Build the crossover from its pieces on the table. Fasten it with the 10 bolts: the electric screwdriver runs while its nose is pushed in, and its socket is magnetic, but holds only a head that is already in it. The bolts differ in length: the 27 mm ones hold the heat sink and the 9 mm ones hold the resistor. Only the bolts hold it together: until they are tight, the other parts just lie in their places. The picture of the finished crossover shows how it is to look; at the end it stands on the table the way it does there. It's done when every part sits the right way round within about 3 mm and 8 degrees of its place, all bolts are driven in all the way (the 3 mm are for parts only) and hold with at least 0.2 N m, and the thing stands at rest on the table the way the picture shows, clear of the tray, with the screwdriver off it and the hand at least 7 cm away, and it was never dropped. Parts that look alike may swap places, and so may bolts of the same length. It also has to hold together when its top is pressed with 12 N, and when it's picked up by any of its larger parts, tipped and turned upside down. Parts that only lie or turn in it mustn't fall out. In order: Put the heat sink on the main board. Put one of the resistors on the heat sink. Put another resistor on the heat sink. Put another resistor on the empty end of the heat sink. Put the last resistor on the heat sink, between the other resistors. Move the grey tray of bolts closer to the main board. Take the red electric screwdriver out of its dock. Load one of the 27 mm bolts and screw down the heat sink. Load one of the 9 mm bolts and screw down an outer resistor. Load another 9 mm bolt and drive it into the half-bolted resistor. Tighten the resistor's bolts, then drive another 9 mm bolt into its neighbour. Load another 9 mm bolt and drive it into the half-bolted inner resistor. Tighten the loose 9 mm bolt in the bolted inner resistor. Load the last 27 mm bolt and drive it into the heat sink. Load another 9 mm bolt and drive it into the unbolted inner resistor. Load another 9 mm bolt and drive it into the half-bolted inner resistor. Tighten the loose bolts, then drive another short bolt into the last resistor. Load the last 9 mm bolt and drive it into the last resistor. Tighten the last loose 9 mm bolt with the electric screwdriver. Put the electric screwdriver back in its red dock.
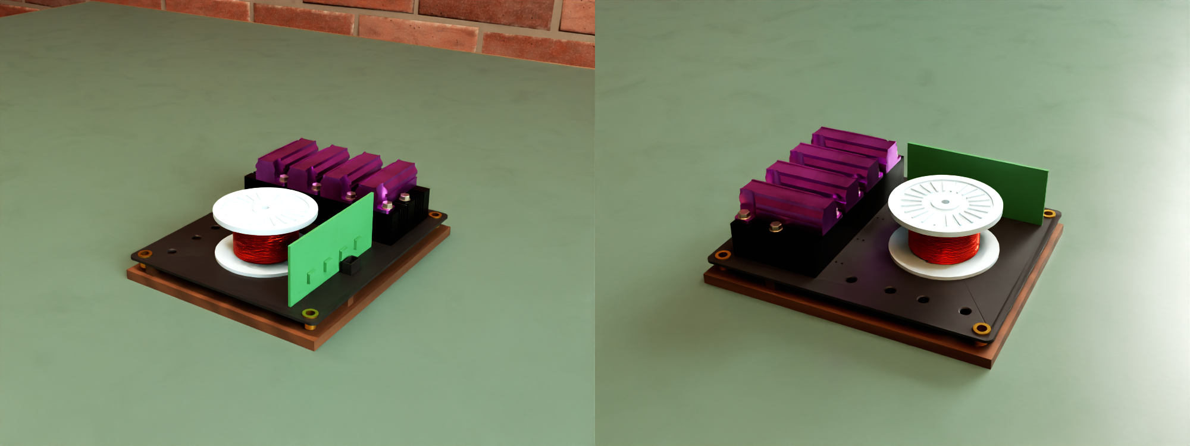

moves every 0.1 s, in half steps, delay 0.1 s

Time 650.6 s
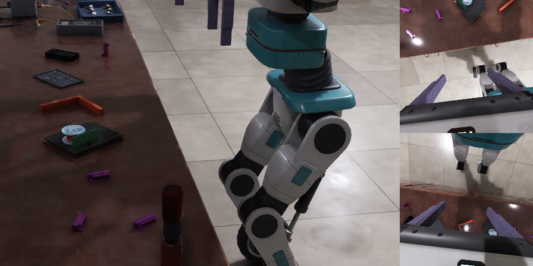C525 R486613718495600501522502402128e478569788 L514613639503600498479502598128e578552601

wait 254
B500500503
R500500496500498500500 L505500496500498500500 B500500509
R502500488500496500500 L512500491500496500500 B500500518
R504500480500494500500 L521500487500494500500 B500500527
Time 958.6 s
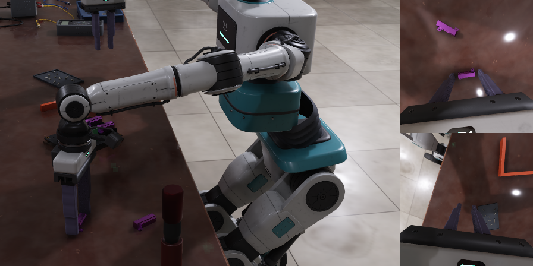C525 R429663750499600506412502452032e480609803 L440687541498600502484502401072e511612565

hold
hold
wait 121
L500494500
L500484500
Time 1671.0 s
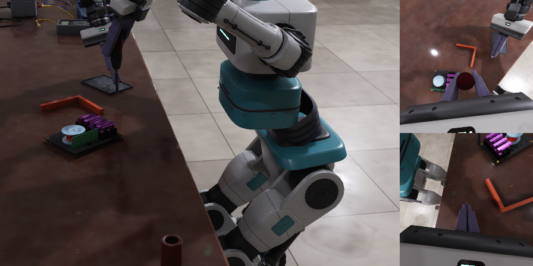C525 R444676708535582455407524471002e473614796 L444636671464591518548502588037e501581590

R512502383431488496500
R511502385436492499500e482564479
R513500386441494499500
R512500395453498499500
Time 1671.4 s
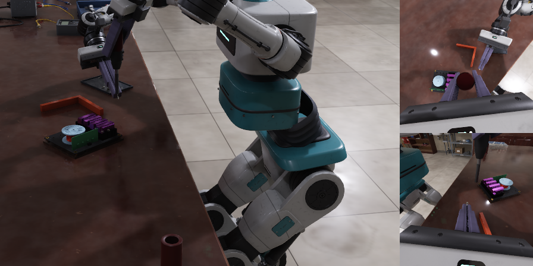C525 R447675683542552426411508455002e468628791 L444636671464591518548502588037e502582590

R510500412465500501500
R508500436478500502500
R504500459488500500500
R502502480
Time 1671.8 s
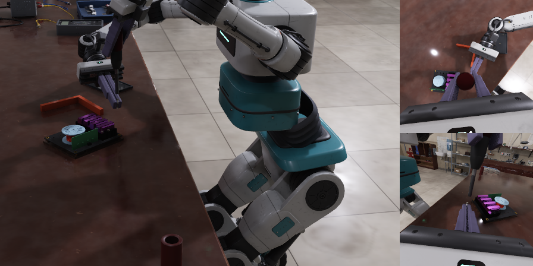C525 R448675669543538418411499454002e465636785 L444636671464591518548502588037e502582590

hold
hold
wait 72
L501500498
L501506498
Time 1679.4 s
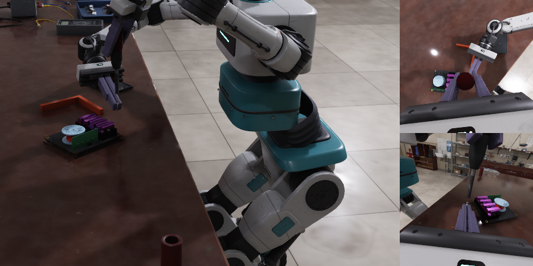C525 R448675668543537417411499454002e465637784 L444636671464591518548502588037e502582590

L501512498
L504518497e499498497
L504516497
L501510498
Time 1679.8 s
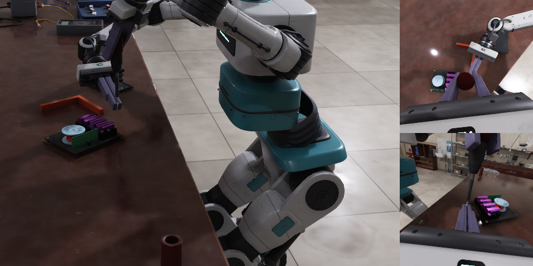C525 R448675668543537417411499454002e465637784 L444639671464591518548502588037e501582589

R500500500 L498506499
L497502501
hold
L501498498
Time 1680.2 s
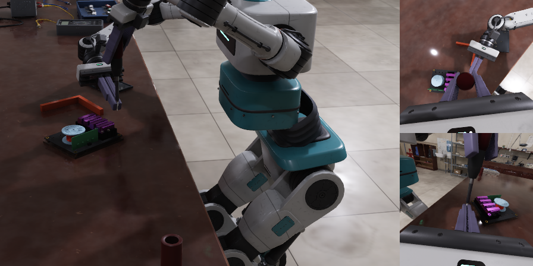C525 R448675668543537418411499454002e465637784 L444641670464591518548502588037e501583589

L503498499500498500500
L504500502500496500500
L503500504500494500500
L501500503500492500500
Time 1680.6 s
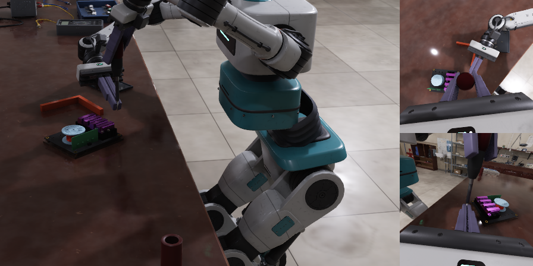C525 R448675668543537418411499454002e465637784 L445641670463591517546502589037e501582590

L497500501500488500500
L496500498501482498500
L496500495503478499500
L499500493502474501500
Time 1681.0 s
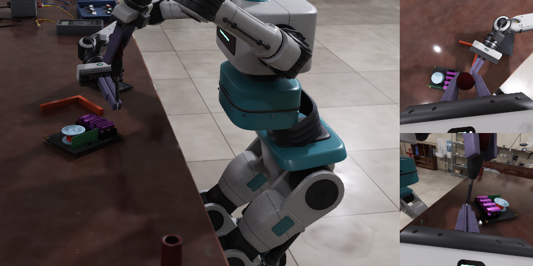C525 R448675668543537418411499454002e465637784 L444642670462592513536502593037e501580592

L502500492500468500500
L504500493500464500500
R500498500 L503500495500462500500e504474534
L501500498498462499500
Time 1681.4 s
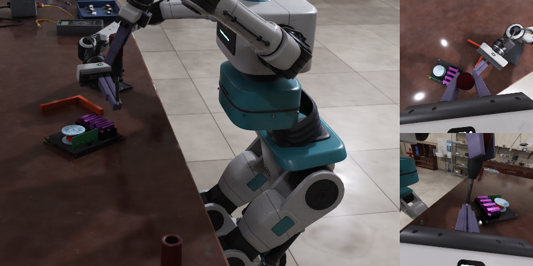C525 R448675668543537418411499454002e465637784 L444642669460591505515501599037e501577596

R500498500498502499500 L499500497500462500500
L497502496500462500500
L498502495501464498500
L499500493502464501500
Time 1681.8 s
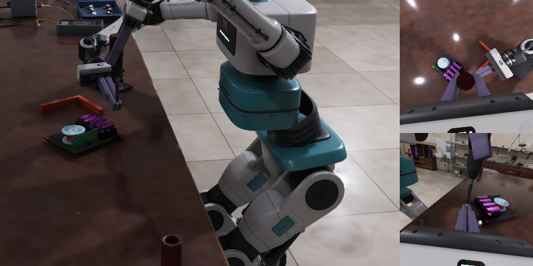C525 R448675668542537417411499454002e465637784 L444642669461592490482503598037e501572606

L502500492502462501500
L504500493500462500500
L503498495500464500500e500488537
L504496497500464500500
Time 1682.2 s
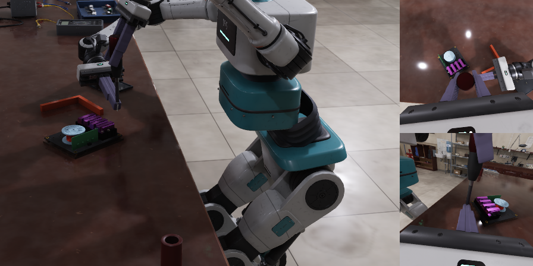C525 R448675668543537417411499454000e465637784 L444642668464592481458502591037e500571611

L504496497502462501500
L504498497501462503500
L504498497502462501500
R500500500 L504498497502464501500
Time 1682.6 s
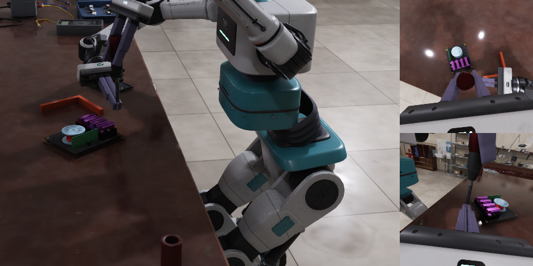C525 R448675668542537417411499454000e465637784 L445642667472591471431502572037e499569621

L505500496500464500500
L507500495500462500500
L504500497500476500500
L500500500500500500500
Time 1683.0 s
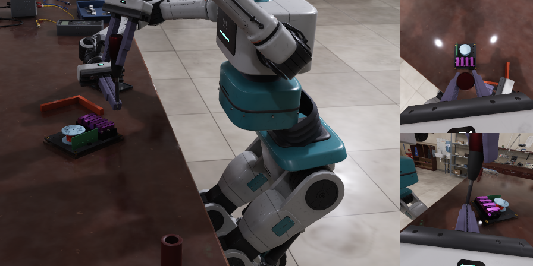C525 R448675668542537417411499454002e465637784 L446642667480592465415501552037e498570626

L500500500500510500500
L500498500
hold
hold
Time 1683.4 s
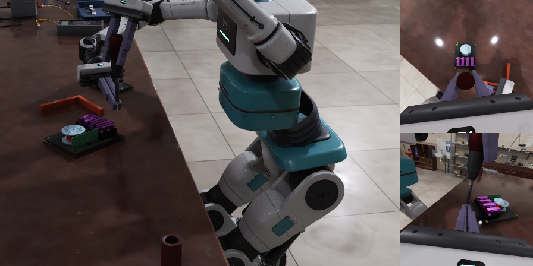C525 R448675668542537417411499454002e465637784 L445642667480592465415501553037e498570625

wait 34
R500498500500500500515
R500500500500500500508
hold
hold
hold
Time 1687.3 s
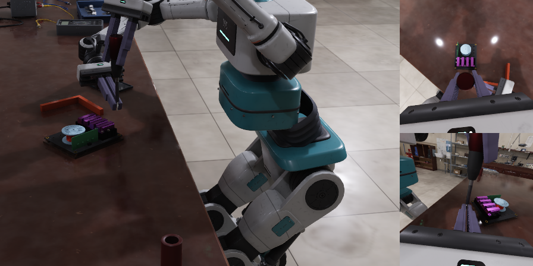C525 R448675668542537417411499454016e465637784 L445642667480592465415502553037e498570625

hold
hold
hold
hold
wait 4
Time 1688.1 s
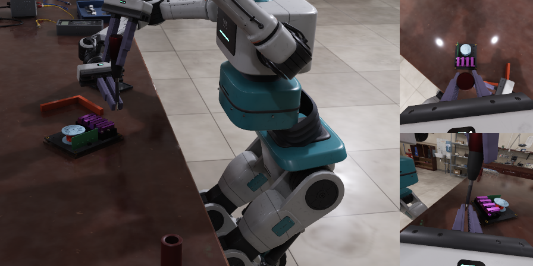C525 R448675668542537417411499454010e465637784 L445642667480592465415502553037e498570625

hold
hold
hold
hold
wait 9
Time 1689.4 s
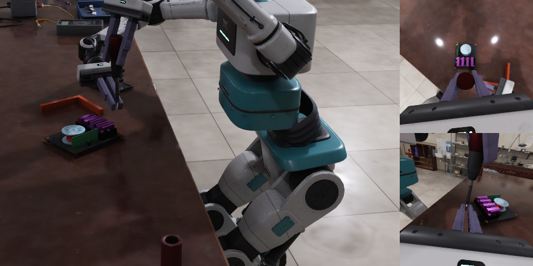C525 R448675668542537417411499454010e465637784 L445642667480592465415502553037e498570625

hold
hold
hold
hold
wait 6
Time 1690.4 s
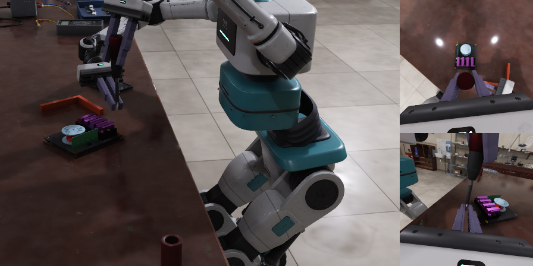C525 R448675668542537417411499454010e465637784 L445642667480592465415502553037e498570625

hold
hold
hold
hold
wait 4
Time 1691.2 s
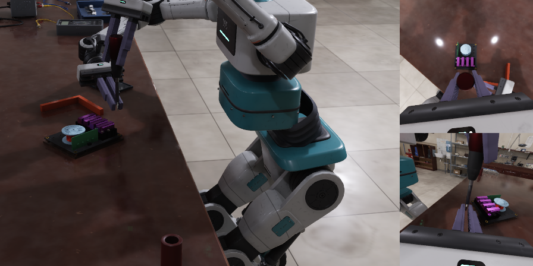C525 R448675668542537417411499454010e465637784 L445642667480592465415502553037e498570625

hold
hold
hold
hold
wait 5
